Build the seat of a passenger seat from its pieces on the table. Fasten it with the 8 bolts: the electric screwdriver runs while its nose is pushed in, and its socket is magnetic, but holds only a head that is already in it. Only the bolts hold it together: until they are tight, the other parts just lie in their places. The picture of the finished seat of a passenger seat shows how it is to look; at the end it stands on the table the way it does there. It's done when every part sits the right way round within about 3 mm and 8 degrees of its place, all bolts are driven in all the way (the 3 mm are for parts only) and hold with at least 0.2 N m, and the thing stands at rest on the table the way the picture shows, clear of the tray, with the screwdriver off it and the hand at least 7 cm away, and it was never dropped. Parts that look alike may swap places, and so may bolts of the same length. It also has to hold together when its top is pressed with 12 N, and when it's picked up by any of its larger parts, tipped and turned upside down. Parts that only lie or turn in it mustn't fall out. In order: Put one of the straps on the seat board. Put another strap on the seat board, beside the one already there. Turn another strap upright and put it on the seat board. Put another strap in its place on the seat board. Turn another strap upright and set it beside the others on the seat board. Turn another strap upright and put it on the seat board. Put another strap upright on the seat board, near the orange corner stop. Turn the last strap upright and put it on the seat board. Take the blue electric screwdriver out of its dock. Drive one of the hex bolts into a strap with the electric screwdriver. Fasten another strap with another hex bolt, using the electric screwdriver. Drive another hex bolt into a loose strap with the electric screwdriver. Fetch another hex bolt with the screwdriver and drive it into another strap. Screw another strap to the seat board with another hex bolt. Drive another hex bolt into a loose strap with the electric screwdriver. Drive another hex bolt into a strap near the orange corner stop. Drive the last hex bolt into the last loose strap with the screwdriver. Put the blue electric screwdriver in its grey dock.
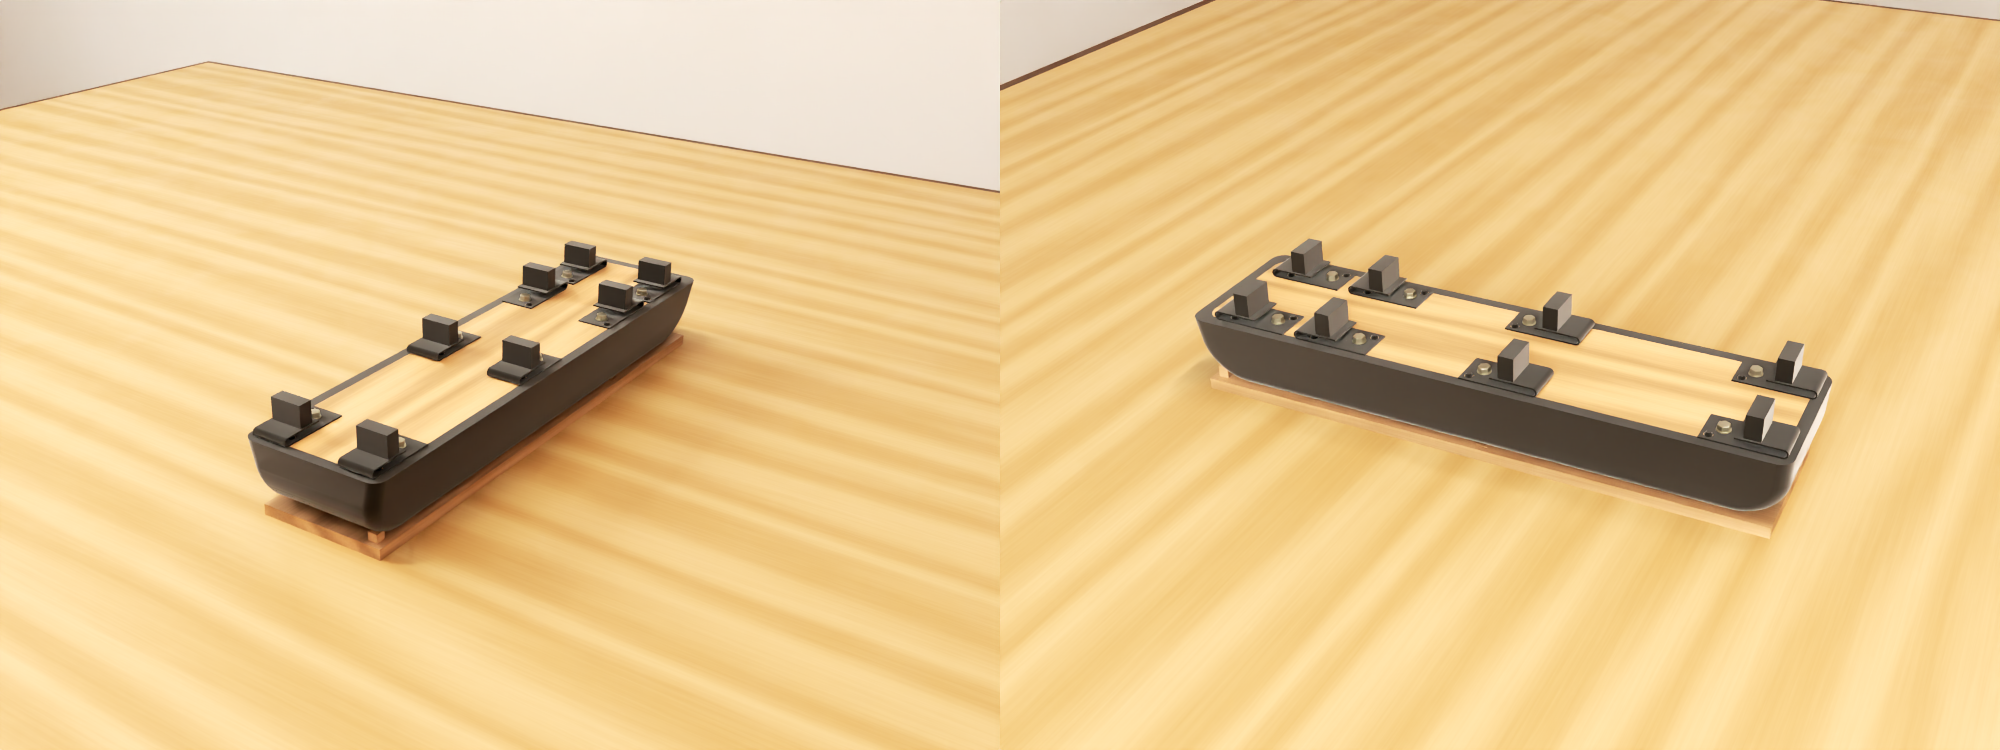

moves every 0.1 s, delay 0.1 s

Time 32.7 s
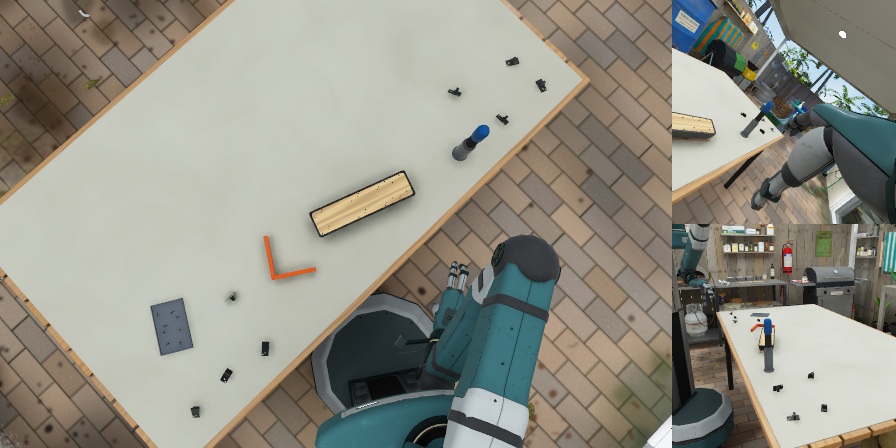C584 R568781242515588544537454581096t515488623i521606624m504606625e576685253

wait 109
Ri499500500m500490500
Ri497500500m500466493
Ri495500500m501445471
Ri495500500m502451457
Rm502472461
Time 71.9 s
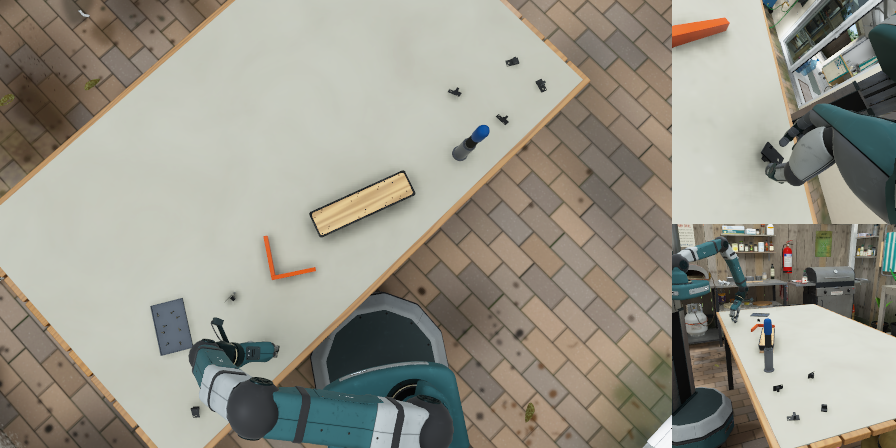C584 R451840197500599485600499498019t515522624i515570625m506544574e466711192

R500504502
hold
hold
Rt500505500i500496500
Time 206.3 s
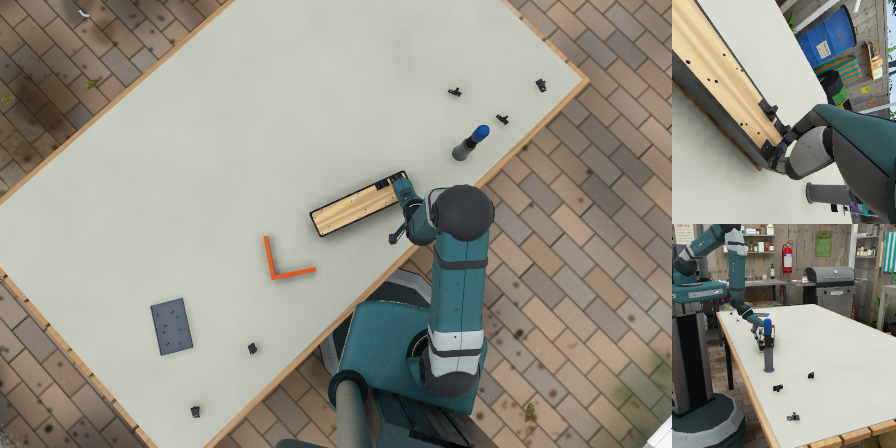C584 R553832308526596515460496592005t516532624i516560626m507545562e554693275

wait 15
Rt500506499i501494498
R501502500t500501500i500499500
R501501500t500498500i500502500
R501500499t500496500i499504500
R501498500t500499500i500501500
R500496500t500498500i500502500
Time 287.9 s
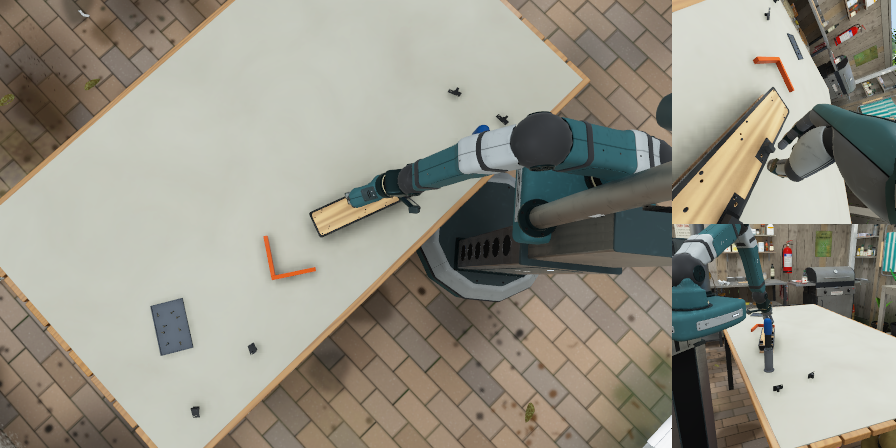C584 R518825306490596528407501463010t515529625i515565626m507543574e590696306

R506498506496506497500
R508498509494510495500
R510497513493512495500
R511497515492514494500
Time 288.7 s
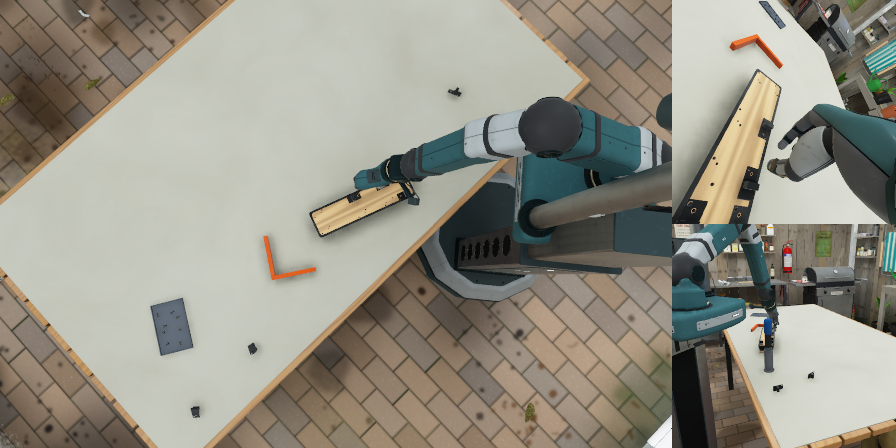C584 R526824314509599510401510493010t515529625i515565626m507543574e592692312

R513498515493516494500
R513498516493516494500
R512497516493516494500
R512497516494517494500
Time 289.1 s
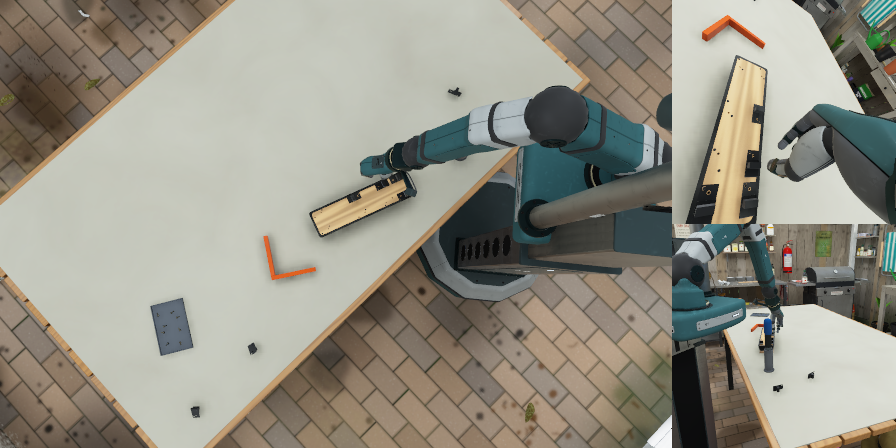C584 R532823320519598496403519515010t515529625i515565626m507543574e594690316

R513497516494517495500
R513498516494517495500
R513499515494517494500
R514500516494517494500
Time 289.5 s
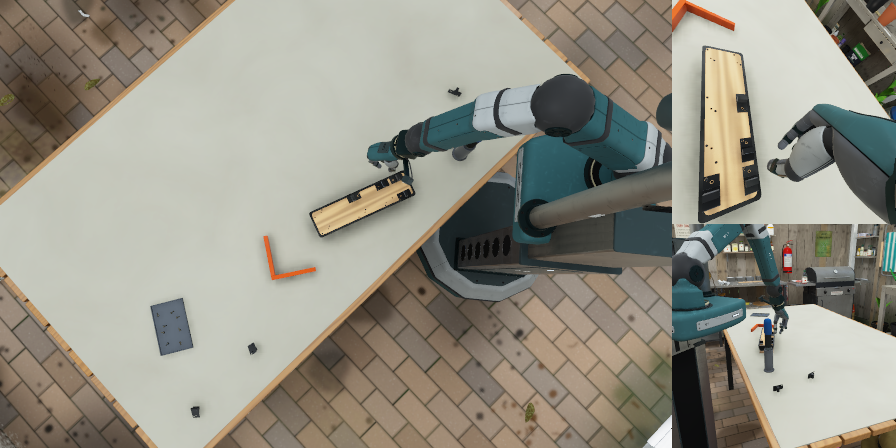C584 R537822326523595481412529537010t515529625i515565626m507543574e596688320

R514500516495517495500
R513500515495517495500
R513501514495517494500
R513501515495517494500
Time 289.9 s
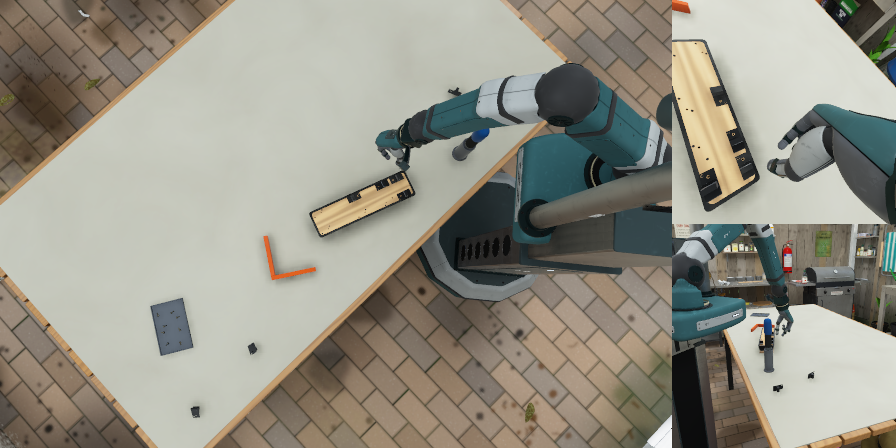C584 R543822332524591467426539555010t515529625i515565626m507543574e598687324

R513502515496517495500
R513501515496517495500
R514501515496517494500
R514502515496517494500
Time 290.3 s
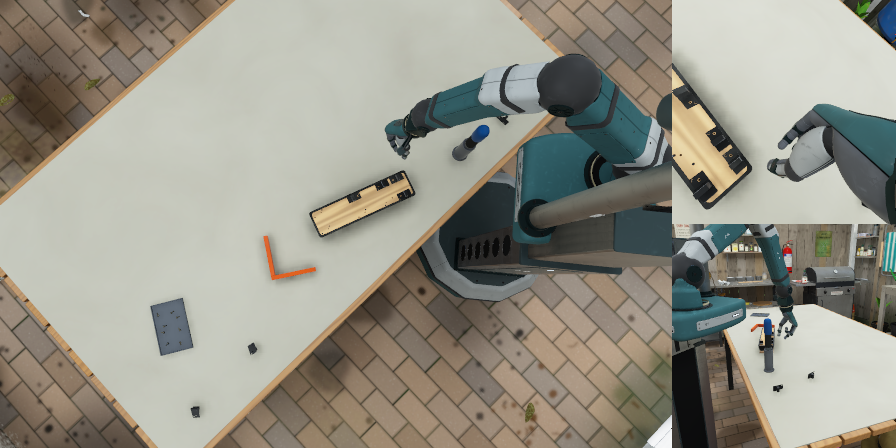C584 R548823337521587455446549569010t515529625i515565626m507543574e599687329

R514502515496518494500
R514502514497518495500
R514502514497517495500
R514502513497517494500
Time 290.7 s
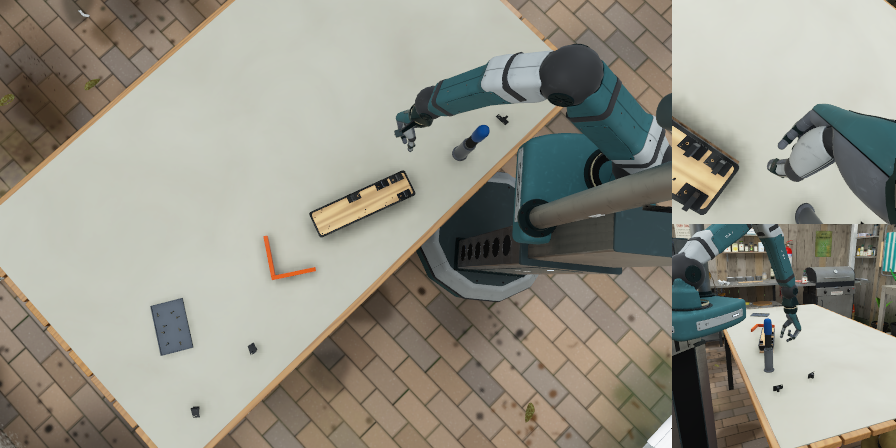C584 R554823343514582445470556577010t515529625i515565626m507543574e600688333

R513501514497517494500
R513501513497518494500
R514501513497518494500
R514501513498517494500
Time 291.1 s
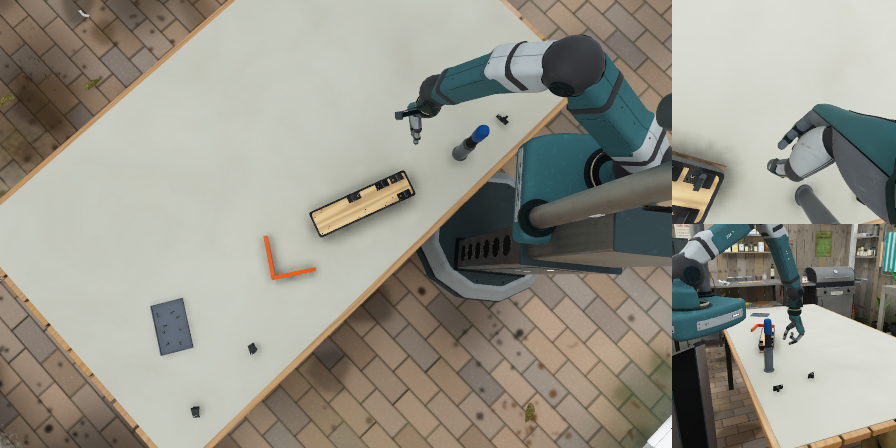C584 R559824349506579439496561579010t515529625i515565626m507543574e602689338

R513501513498517494500
R513501513498518494500
R513501513498518494500
R513501513498517493500
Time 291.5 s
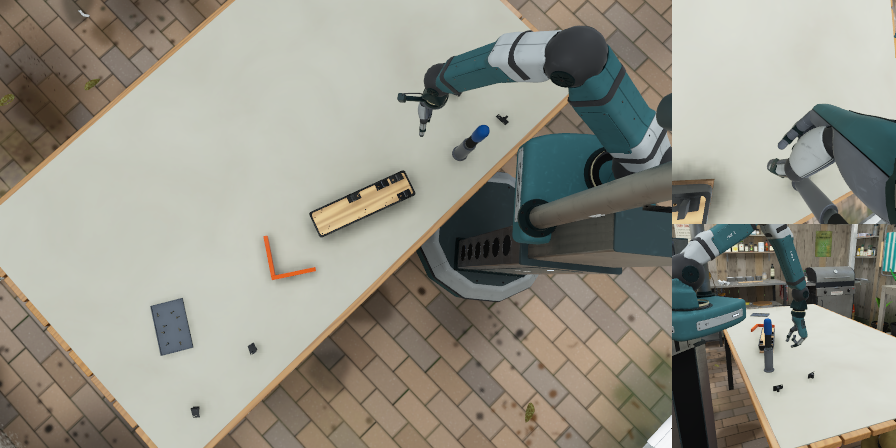C584 R565824355496577436523563574010t515529625i515565626m507543574e604689342

R513501512498517493500
R513502511499517493500
R513502511499517493500
R513502511499517493500
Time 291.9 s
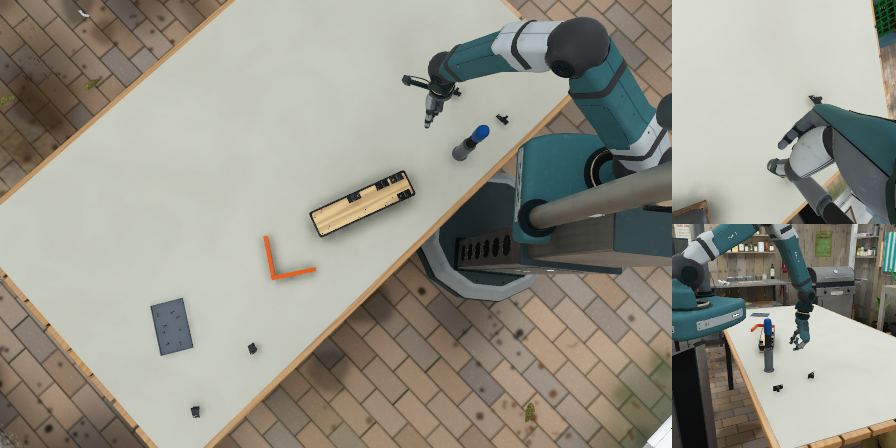C584 R570825360487576437547561564010t515529625i515565626m507543574e605691347

R513502511499517493500
R513502511499517493500
R513502511499517492500
R513504511499517492500
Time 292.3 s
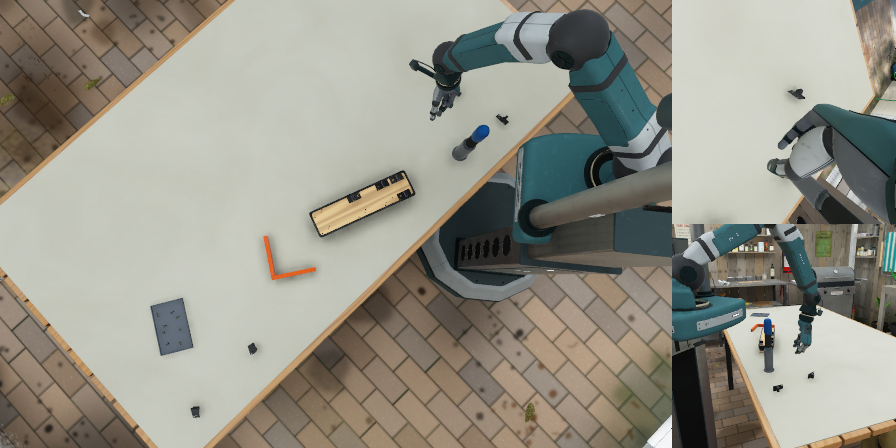C584 R576825366479577440568556548010t515529625i515565626m507543574e607693352

R513504511500517492500
R513503511500517492500
R513504511499517491500
R513505512499516491500
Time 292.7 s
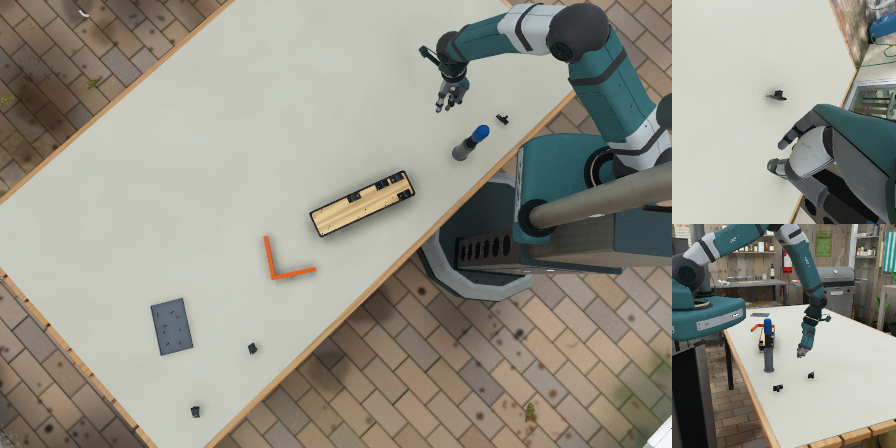C584 R582827371474580446584547528010t515529625i515565626m507543574e609696356

R513505512500516491500
R513505512500516491500
R512504512500516491500
R512505511500516490500
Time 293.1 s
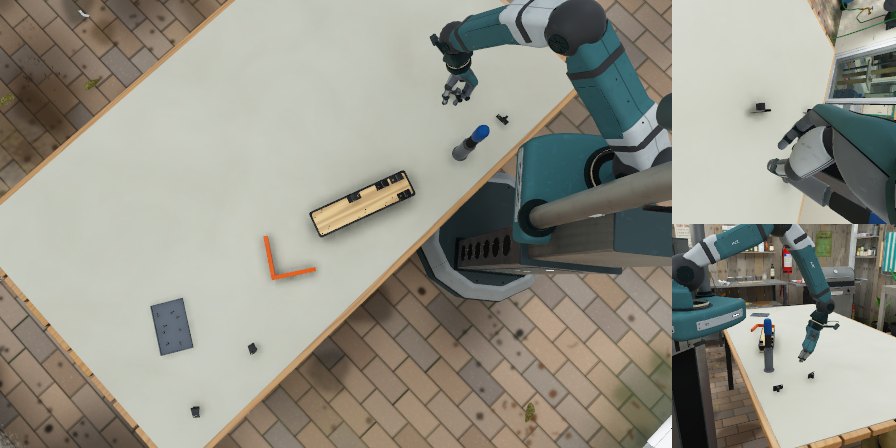C584 R588829377472583452594535505010t515529625i515565626m507543574e611700362

R512504511500516490500
R512504512500515490500
R512504513500515490500
R512505512500516489500
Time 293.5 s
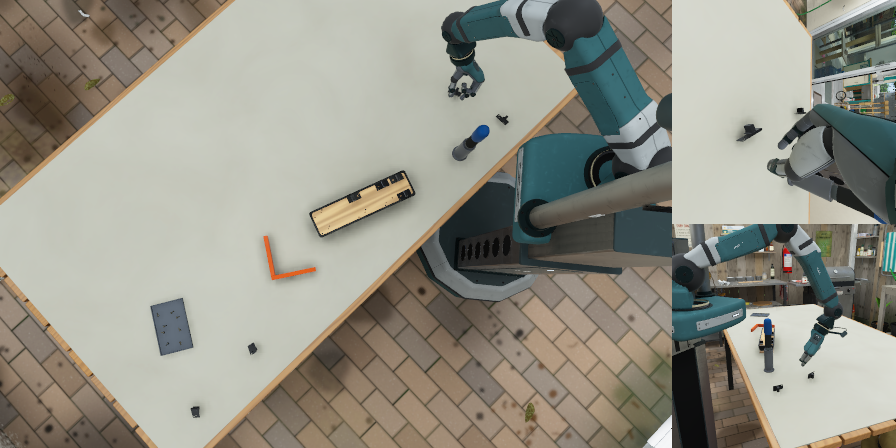C584 R593831383474587459596520483010t515529625i515565626m507543574e612706367

R512505511500515489500
R510504511500513490500
R508503508500509493500
R505502505500506496500
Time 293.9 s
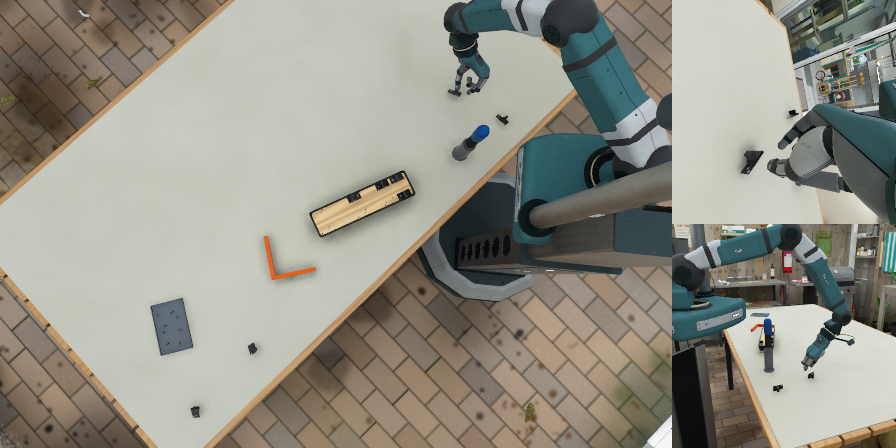C584 R598833388480591464592505462010t515529625i515565626m507543574e614712371

R503501502500503498500
R501500500500501499500
hold
hold
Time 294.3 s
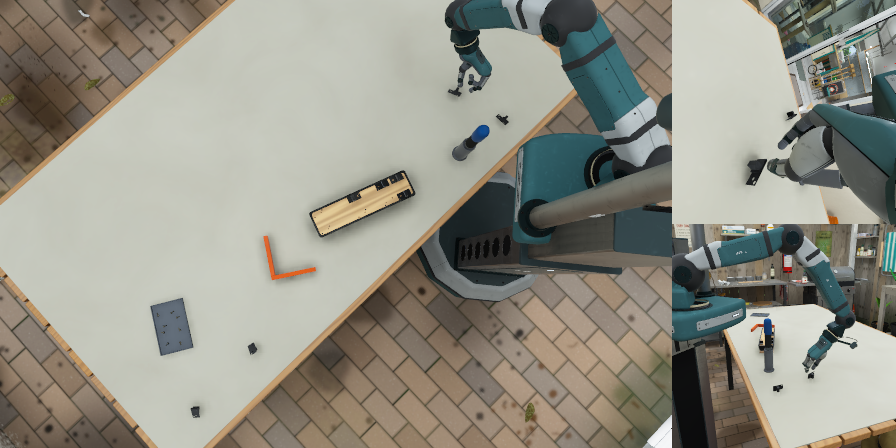C584 R600834390482592465590501457010t515529625i515565626m507543574e615714373

hold
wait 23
R499503501
R497506502
R495511503
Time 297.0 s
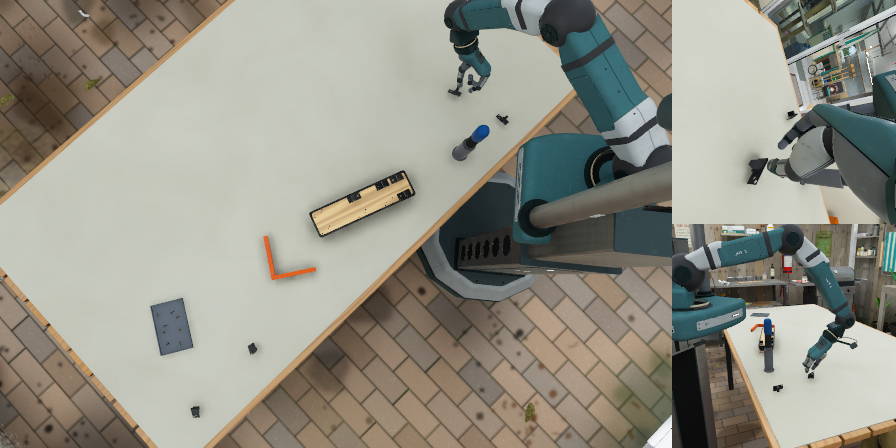C584 R600835390482592465590501457010t515529625i515565626m507543574e615715373

R493515504500499500500
R493516503
R495514502
R497509502
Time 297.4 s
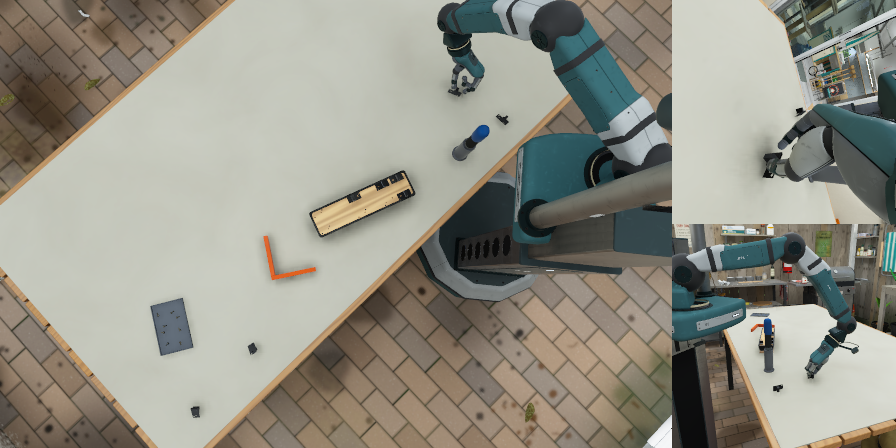C584 R597841391483592464591501458010t515529625i515565626m507543574e613722373

R499505501
R499502501501500501500
hold
hold
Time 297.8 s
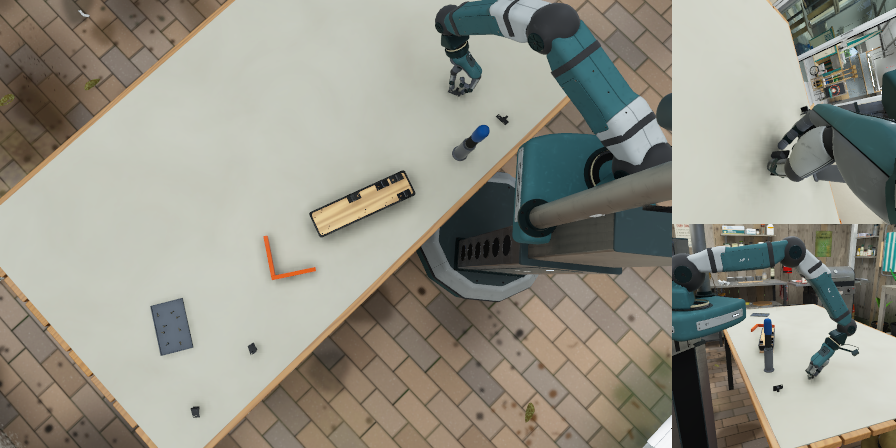C584 R596843392482592465591502458010t515529625i515565626m507543574e612724374

Rt500504500i501495500
Rt500505500i501494500
Rt500505500i501494500
Rt500505500i501494500
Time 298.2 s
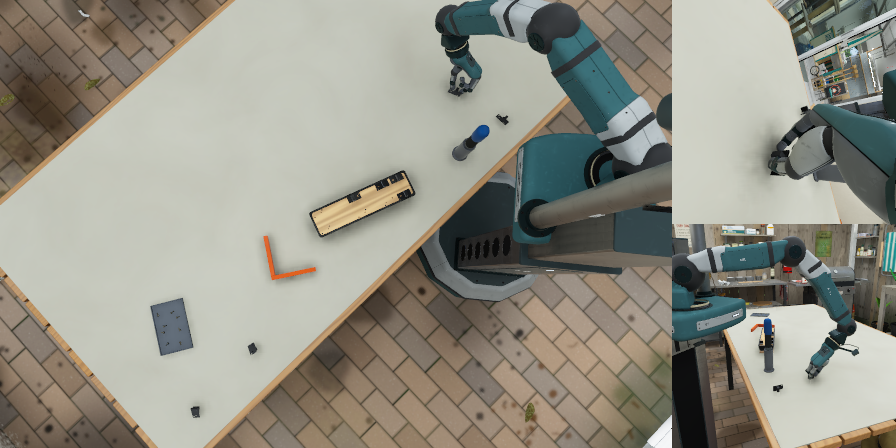C584 R596843392482592465591502458004t515533625i516560626m507543574e612724374

Rt499505500i500494500
Rt499505500i500494500
Rt500501499i500497499
Rt501505498i501494497m500500498
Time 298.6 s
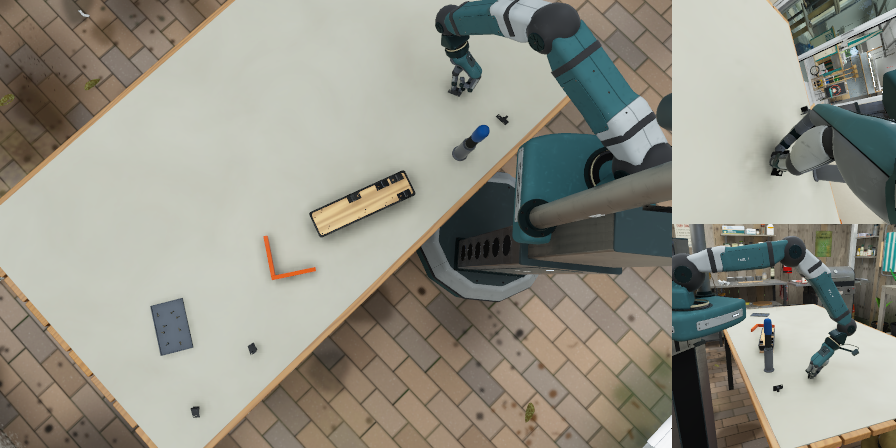C584 R596843392482592465591502458000t515536625i516556627m507543574e612724374

Rt501506498i501493497m500500497
Rt501509498i501493498m500500497
Ri501493498m500500497
Rm500500497
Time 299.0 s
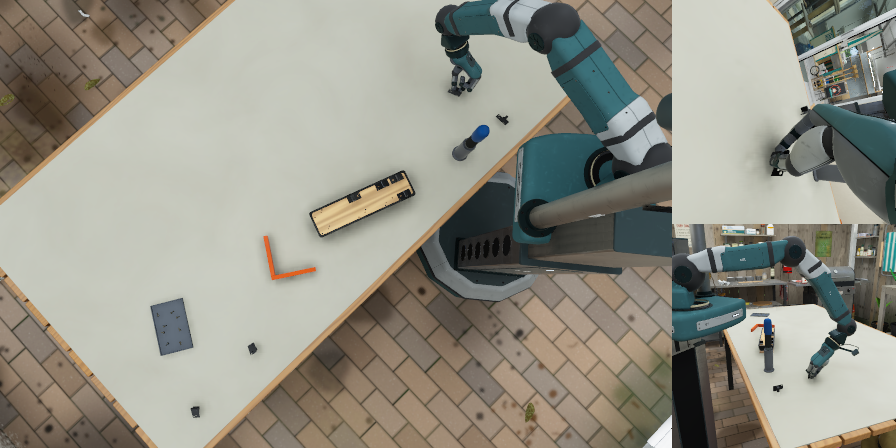C584 R596843392482592465591502458000t515537625i516555626m507543572e612724374

Rm500500497
Rm500500497
R500499500
R500497500m500501498
R501494500500500501500
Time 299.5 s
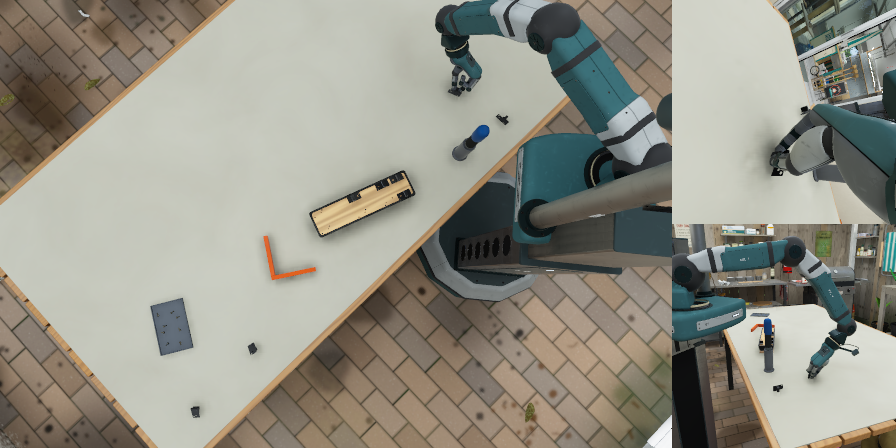C584 R596843392482592465591502458000t515537625i516555626m507543568e612724374

R502492501501499503500
R505492502504499506500
R508492502506498509500
R511493502508497511500
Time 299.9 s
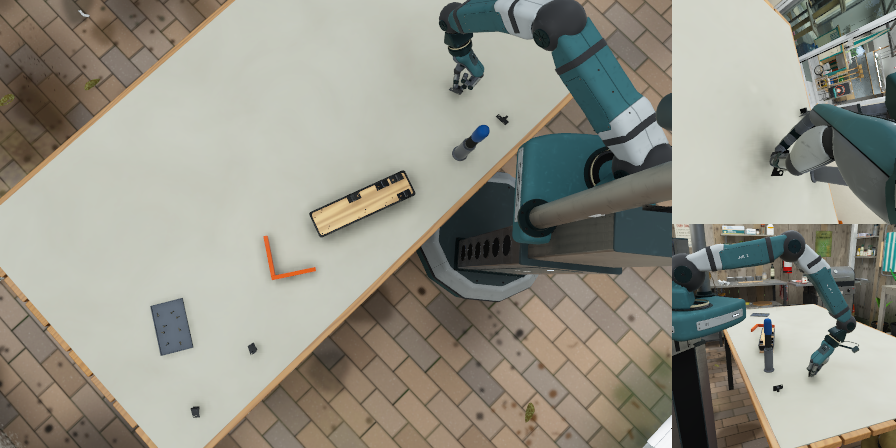C584 R597840392478592468591507459000t515537625i516555626m507544566e614719373

R513495504511497513500
R514496504512496514500
R514496503512496513500
R513497502513496512500
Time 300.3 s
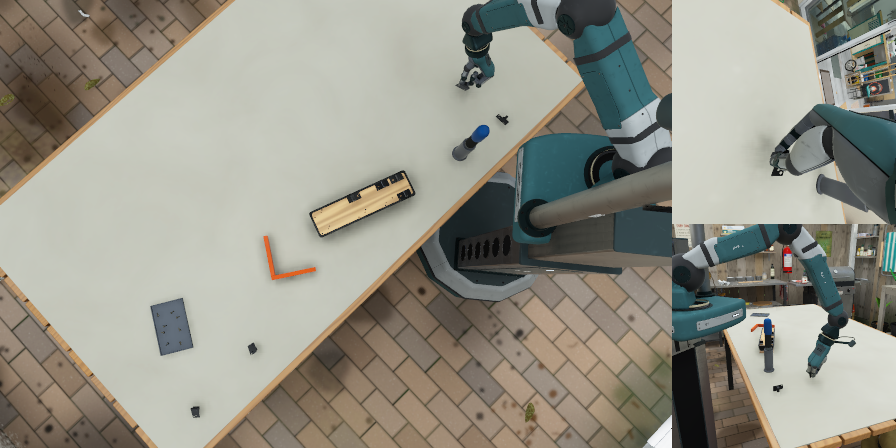C584 R602838395463590480590530467000t515537625i516555626m507544566e620705372

R512497502514495511500
R512498502514495511500
R513499503515495510500
R513500503515495509500
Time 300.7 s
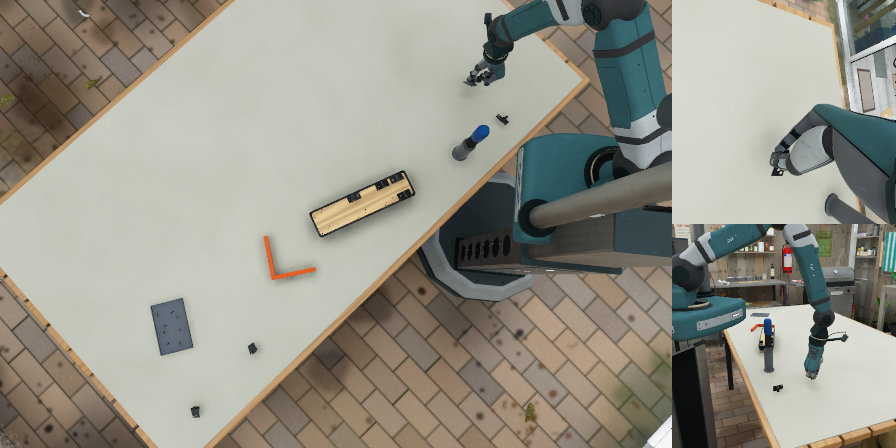C584 R607837396448585494584550481000t515537625i516555626m507544566e627696371

R513500503515495509500
R513501502516495508500
R513501503517495507500
R513501504517495506500
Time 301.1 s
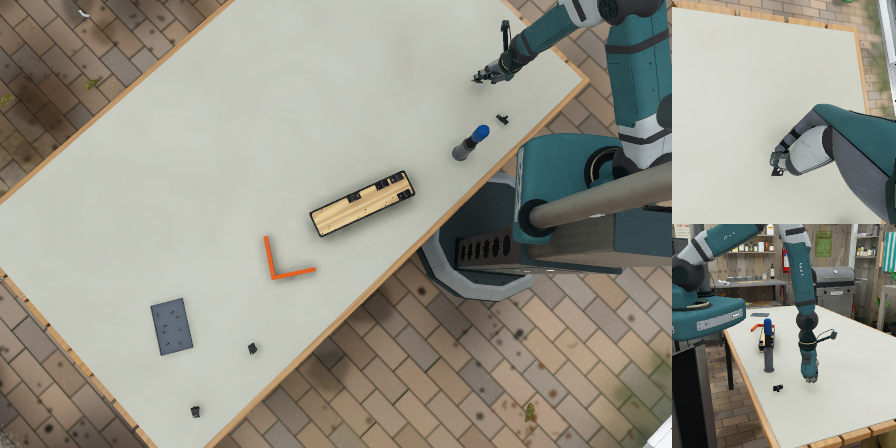C584 R612836398437577508578563501000t515537625i516555626m507544566e632692371

R513500504517495505500
R513501503517495505500
R514501503518496504500
R513502504518496503500
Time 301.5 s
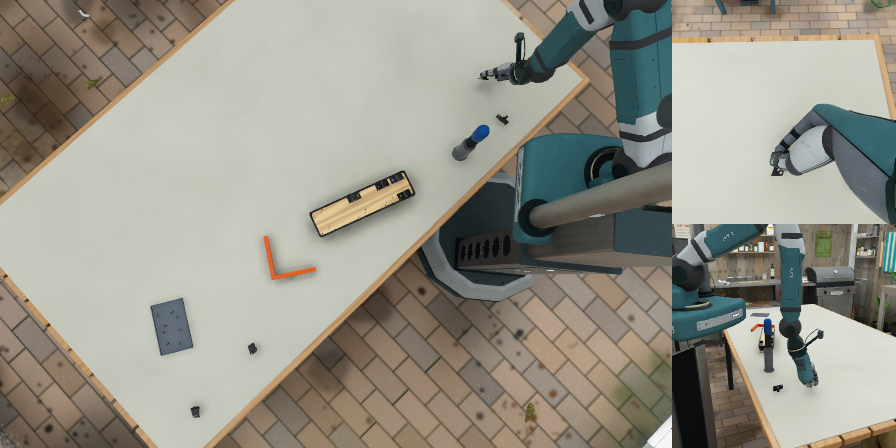C584 R617836400430568521571566523000t515537625i516555626m507544566e635695374

R513503504518496502500
R513504504518496501500
R513505504519497501500
R513505504519497500500
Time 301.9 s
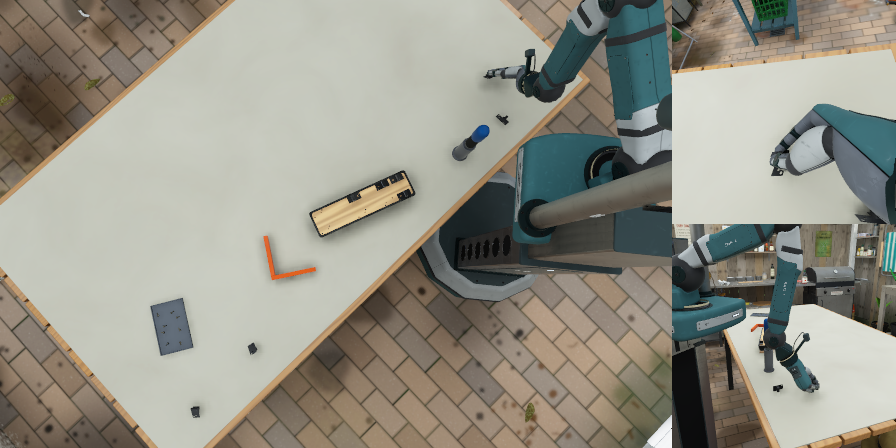C584 R622837402426559533567559544000t515537625i516555626m507544566e638704380

R512505504519498499500
R511505504517498499500
R510505503514499499500
R507506501510500499500
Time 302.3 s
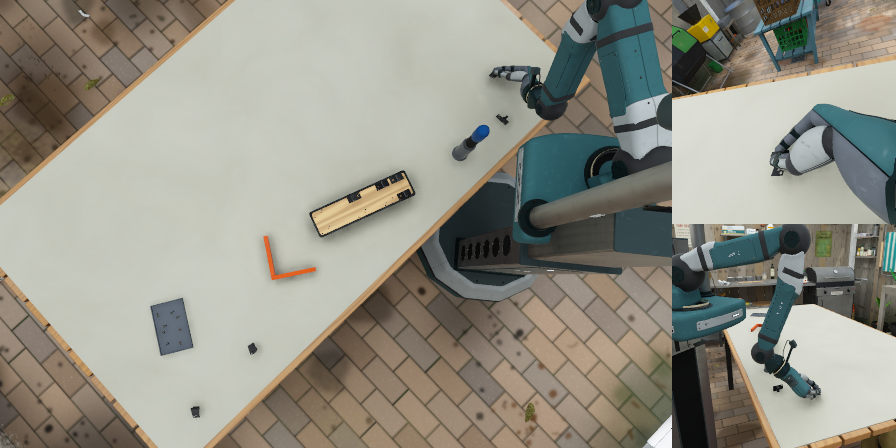C584 R627839404425549544565544561000t515537625i516555626m507544566e641718387

R504507500506500500500
R502506500
R501504501
hold
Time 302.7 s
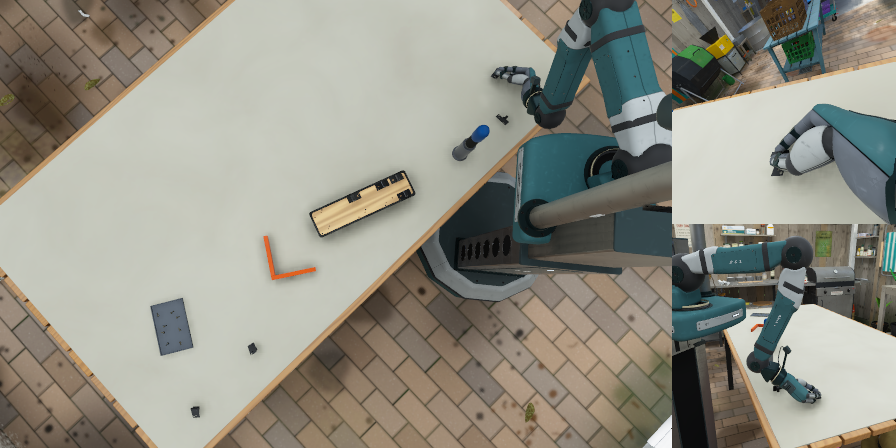C584 R629841405425545548565538566000t515537625i516555626m507544566e642727389

R500501501
hold
hold
hold
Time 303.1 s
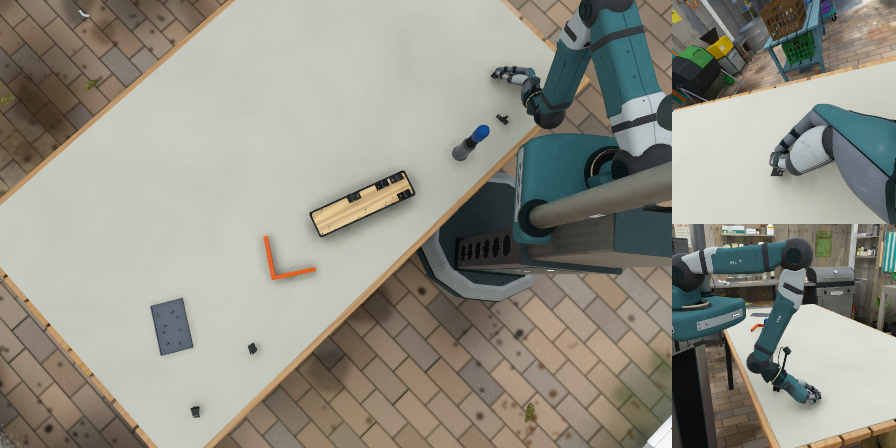C584 R629842405425545549565538566000t515536625i516554626m507544566e642727389

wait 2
Rt500504499i500497499
Rt500499500i500499500
Rt500498500i500502500
Rt500496500i499504500
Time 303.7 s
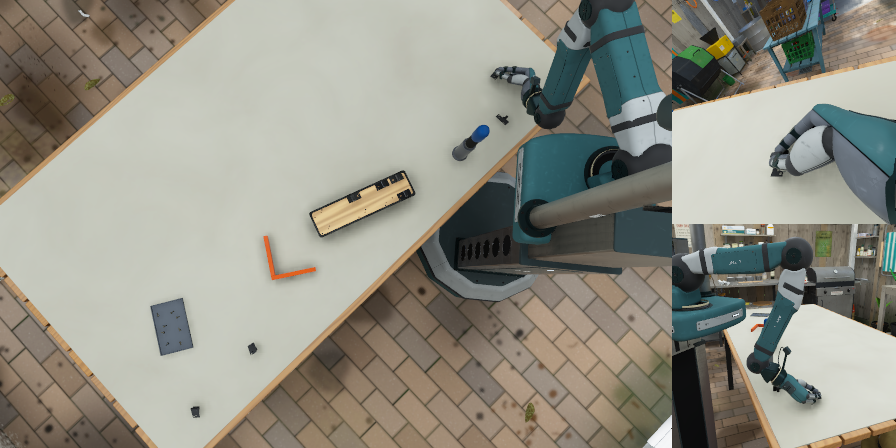C584 R629842405425545549565538566000t515534625i516554626m507544566e642727389

Ri499505500
hold
R500500500t500499500
hold
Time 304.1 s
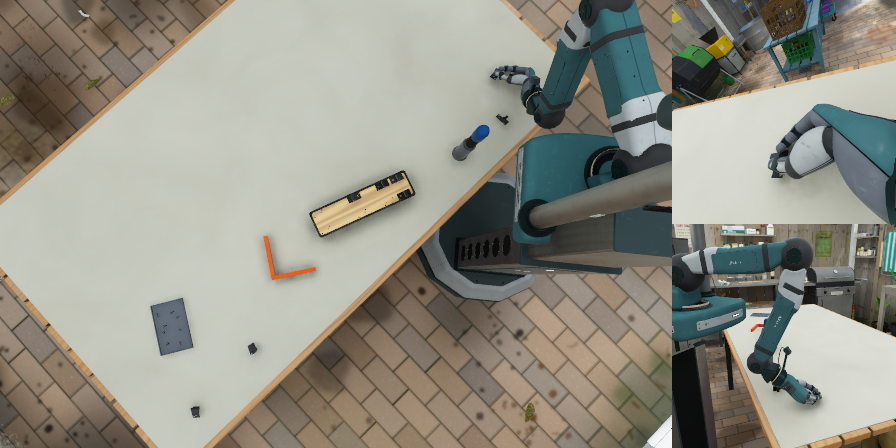C584 R629842405425545549565538566005t515531625i516559626m507544566e642727389

Rt500502500i500502500m500500502
Ri500501499
Rt500500499i500503499
Rm500500502
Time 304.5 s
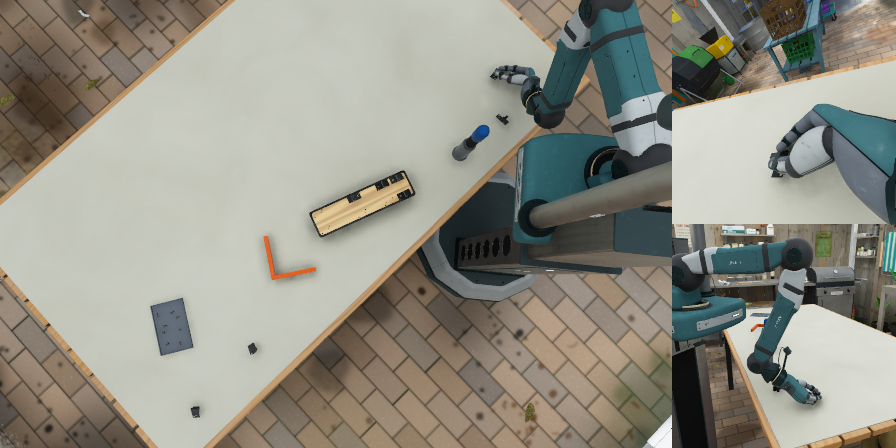C584 R629842405425545549565538566004t515532625i516560625m507544568e642727389

hold
Rm500500502
R500499500m499500502
R500497500m499500502
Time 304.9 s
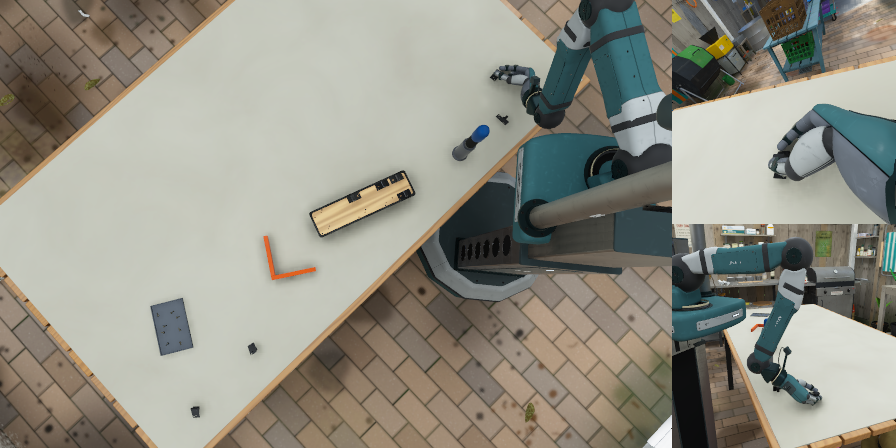C584 R629842405425545549565538566007t515531624i516562625m507544570e642727389

R501495499t500499500i499502500m500500502
R503493497m500500502
R508491493500501500500t500498500
R513491488500503500500i500501500m500500501
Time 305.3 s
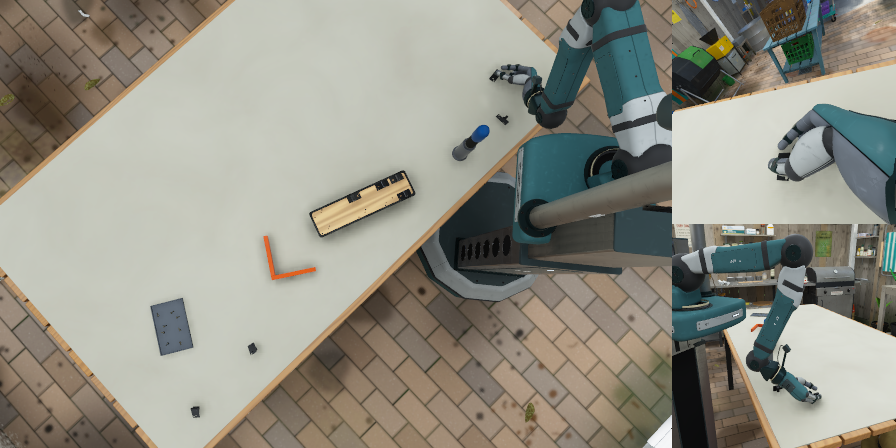C584 R630839404425545549566538565008t515531624i515564625m506544573e642725388

R515492485500504500500m500499501
R516493485500504500500
R514495488500503500500
R510497492500502500500
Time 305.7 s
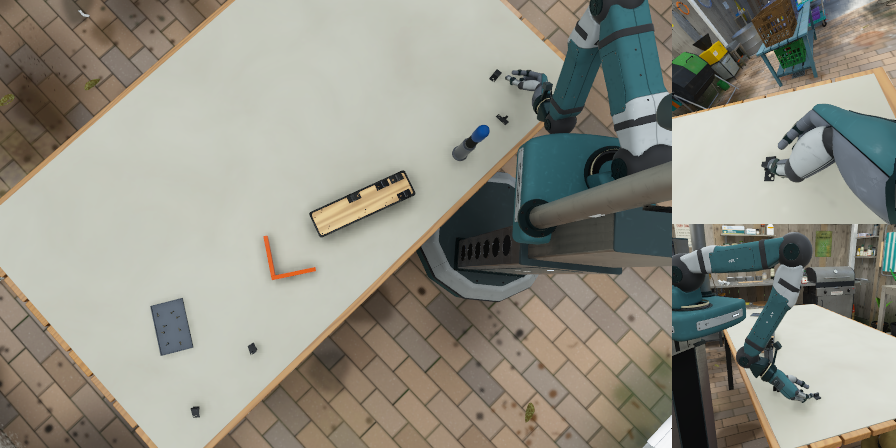C584 R637836398428546553569538562009t515529624i515564625m506544574e647724389

R506498496
R502500498500501500500
hold
R500500500
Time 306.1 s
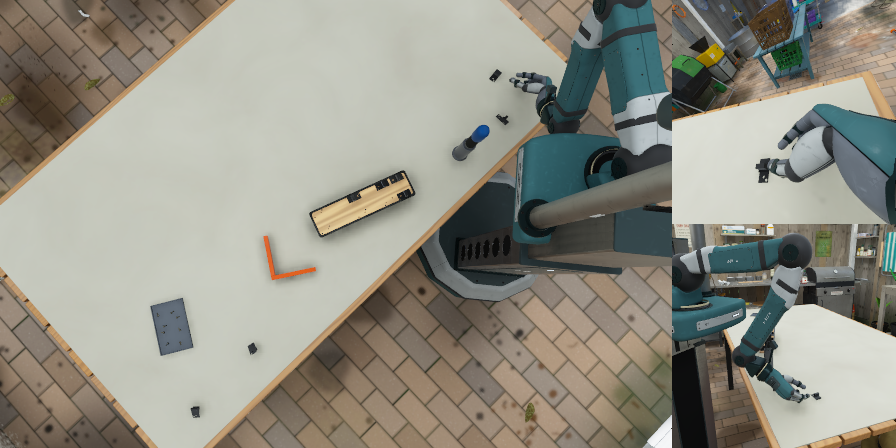C584 R639836397429545554570538560009t515529624i515564625m506543574e649725390

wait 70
R499500500500499499500
R499500501501498498500
R499499501501496495500t500499500i500501500
R498498502500494492500
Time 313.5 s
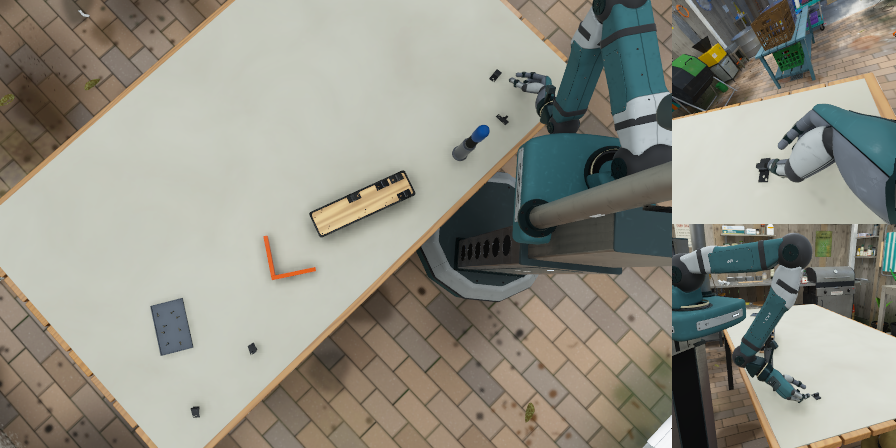C584 R639836397429547553570535562009t515529624i515564625m506543574e648725390

R497498503500492489500
R497498503501489486500
R496498503501488485500t501499500i500501500
R496498504501488486500
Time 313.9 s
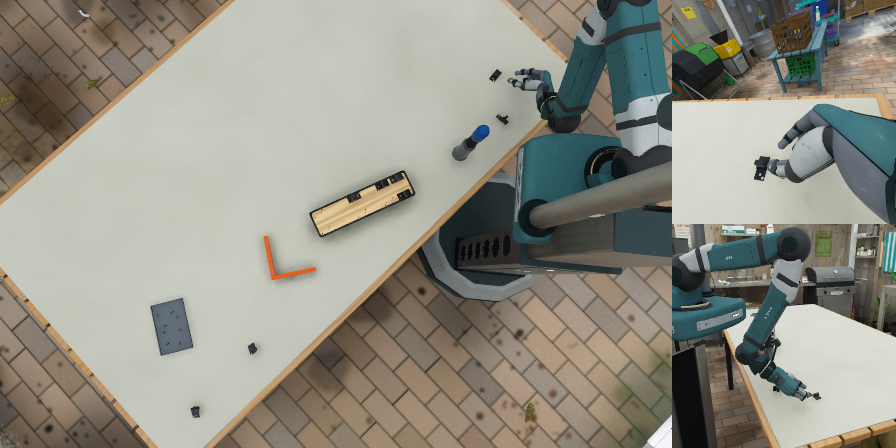C584 R638835398432559544566522572010t515529624i515565625m506543574e648721389

R496498503501488486500t500498500
R496497503501488486500i500501500
R495497503501488486500i500502500
R495498503501488486500
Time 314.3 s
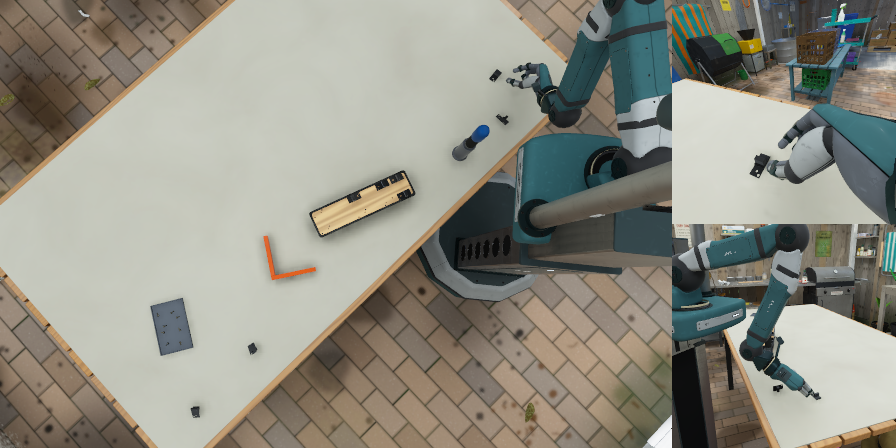C584 R636835399439572533555508583013t515527624i516566625m506543574e648715387

R495499504502488486500t500499500
R495499504502488487500
R495499503501488487500
R495499503501487486500
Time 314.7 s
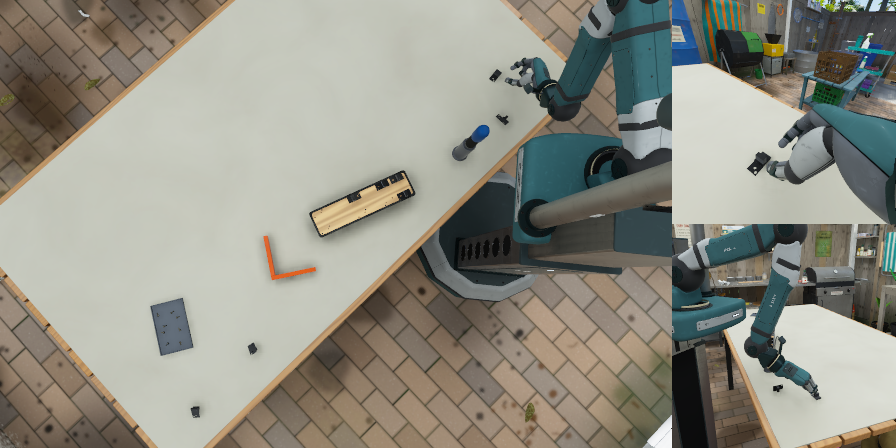C584 R635835400450583525540496592014t515526624i516567625m506543574e647710386

R495499502501487486500i499501500
R495499502502487487500t500499500
R495500502502487487500i500501500
R495500502502487487500
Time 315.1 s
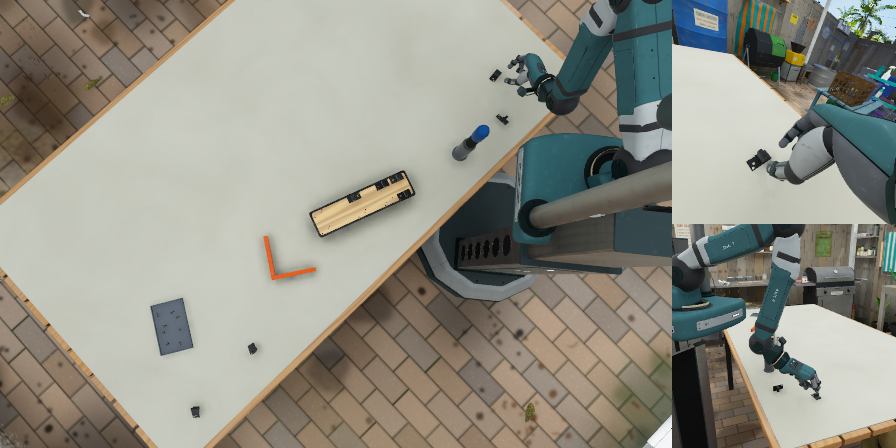C584 R633835401463591519519488597015t515526624i515568625m506543574e645706384

R496500501501487487500t500499500i500501500
R495500501501487487500
R495500502502487488500
R495500502502487488500
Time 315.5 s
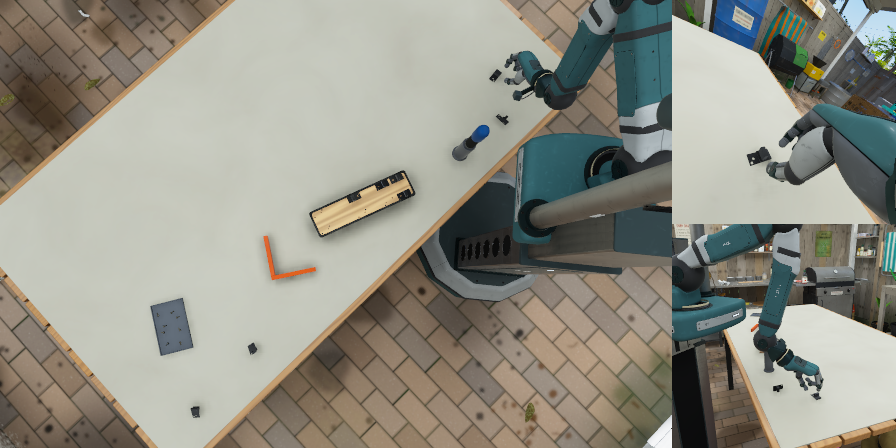C584 R632835401478596515497484599016t515525624i515569625m506543574e644703382

R495500502502486488500
R494500502502486487500
R495500502502486488500t500499500i500501500
R495501501502486488500
